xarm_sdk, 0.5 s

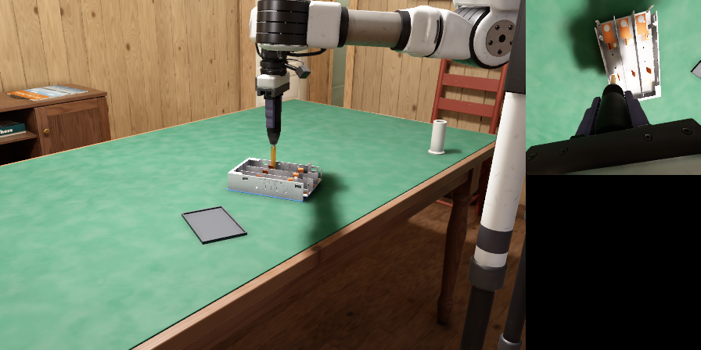R 717 21 919, 0 0 -100, -35 94 0, 36. Base. Camera -87 933 1224, 64 -69 -35, -73 -68 0
arm.set_servo_cartesian([717.3, 21.0, 918.8, 180.0, 0.2, -159.3])
arm.set_gripper_position(282)
base.move(0.0, 0.0, 0.0)

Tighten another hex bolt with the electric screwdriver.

arm.set_servo_cartesian([716.7, 21.0, 923.7, 180.0, 0.1, -159.4])
arm.set_gripper_position(1)
base.move(0.0, 0.1, 0.0)
